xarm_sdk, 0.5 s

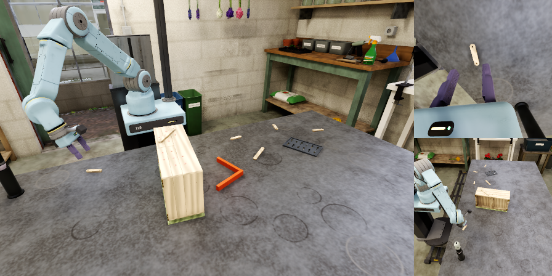R 470 -287 96, 16 34 -93, 91 -41 0, 46. Base. Camera 1273 -123 521, -81 34 -48, 40 92 -2
arm.set_servo_cartesian([470.2, -287.2, 96.2, 179.9, -21.9, 65.7])
arm.set_gripper_position(546)
base.move(0.0, 0.0, 0.0)

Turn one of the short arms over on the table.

arm.set_servo_cartesian([462.5, -291.2, 77.8, 179.7, -31.1, 66.0])
arm.set_gripper_position(287)
